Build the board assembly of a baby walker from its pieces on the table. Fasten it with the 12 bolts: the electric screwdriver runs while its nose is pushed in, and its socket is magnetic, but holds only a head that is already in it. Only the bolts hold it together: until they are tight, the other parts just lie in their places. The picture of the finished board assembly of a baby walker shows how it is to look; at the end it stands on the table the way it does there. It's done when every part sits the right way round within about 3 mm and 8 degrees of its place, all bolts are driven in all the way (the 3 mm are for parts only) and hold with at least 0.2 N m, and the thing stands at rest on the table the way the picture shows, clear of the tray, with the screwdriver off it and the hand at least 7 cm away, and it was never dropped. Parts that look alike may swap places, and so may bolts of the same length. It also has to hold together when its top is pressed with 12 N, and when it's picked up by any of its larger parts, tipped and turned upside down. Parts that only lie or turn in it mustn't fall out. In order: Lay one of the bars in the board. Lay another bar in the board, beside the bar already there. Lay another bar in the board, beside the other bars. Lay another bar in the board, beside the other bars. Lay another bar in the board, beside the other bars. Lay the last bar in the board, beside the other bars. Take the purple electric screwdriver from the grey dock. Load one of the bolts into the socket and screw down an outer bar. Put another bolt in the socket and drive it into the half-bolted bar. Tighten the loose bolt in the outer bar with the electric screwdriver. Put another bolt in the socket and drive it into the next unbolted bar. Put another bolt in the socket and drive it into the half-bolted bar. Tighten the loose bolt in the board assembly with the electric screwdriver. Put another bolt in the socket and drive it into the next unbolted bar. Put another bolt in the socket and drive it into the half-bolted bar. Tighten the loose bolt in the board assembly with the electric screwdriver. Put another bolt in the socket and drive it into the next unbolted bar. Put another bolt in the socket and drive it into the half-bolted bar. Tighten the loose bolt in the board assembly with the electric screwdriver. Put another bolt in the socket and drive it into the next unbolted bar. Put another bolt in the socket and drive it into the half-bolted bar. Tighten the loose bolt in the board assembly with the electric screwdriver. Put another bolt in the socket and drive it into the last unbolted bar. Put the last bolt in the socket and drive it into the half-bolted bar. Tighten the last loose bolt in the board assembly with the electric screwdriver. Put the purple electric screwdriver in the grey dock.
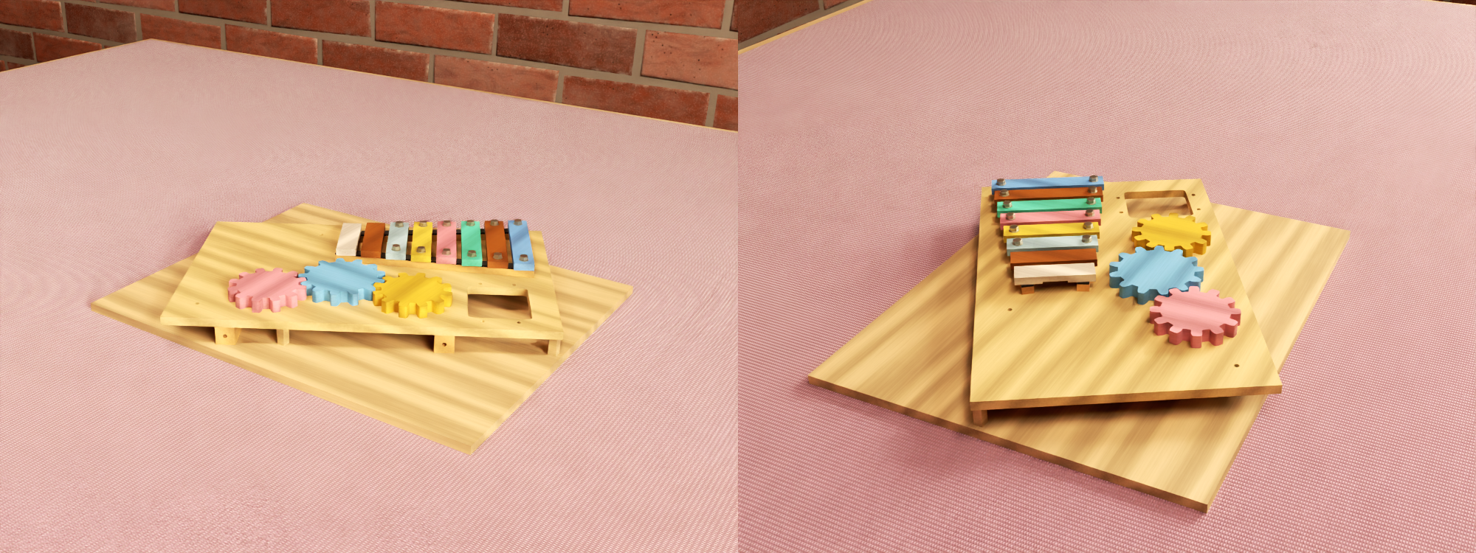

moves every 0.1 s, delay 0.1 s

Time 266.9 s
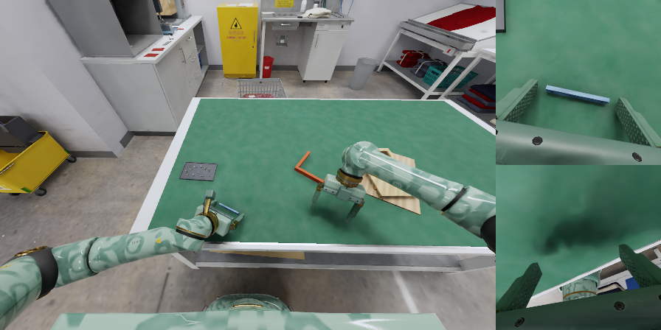C549 R571636310481590460590500457107e618572270 L483643317532570563589500454106e397594261 E500550

L500500500500500500460
L499500500500500500490
L500500500500500500490
L500500500500500500490
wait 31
R500493500 L500495500
R500481500 L501486500
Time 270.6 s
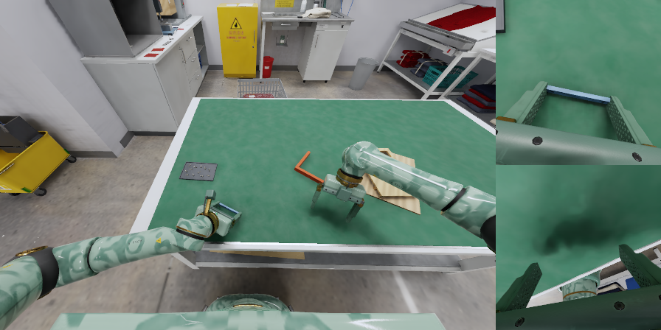C549 R571636310481590460590500457107e618572270 L483643317532570563589501454082e397595261 E500550

R500473499 L501475500
R499472498 L500468500
R500478498 L500468500e497492509
R500490499 L499475500
L499483501
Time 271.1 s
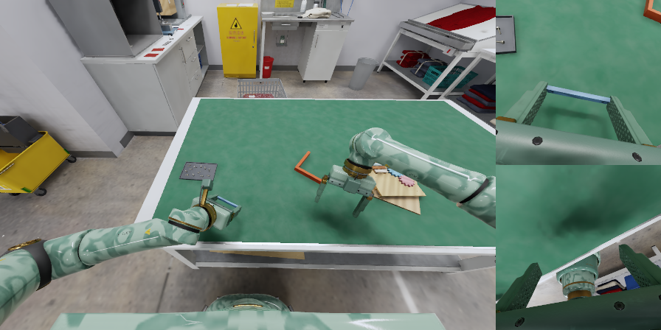C549 R571624309481590461590500457107e621566271 L483627317532570563589500454082e395591264 E500550

hold
hold
hold
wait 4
B500498500
B500494500
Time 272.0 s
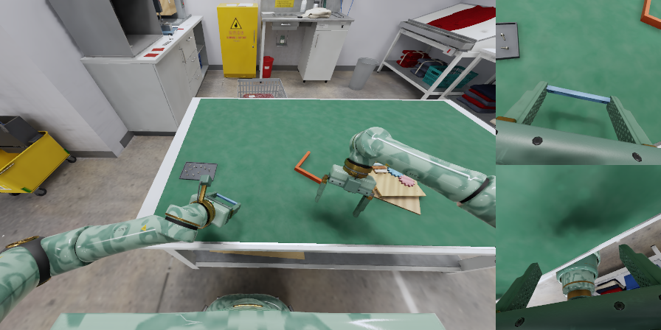C549 R571624309481590460590500457107e621566271 L483626317532570563589500454082e395591265 E500550

B500489500
B500483500
B500478500
B500473500
B501468500
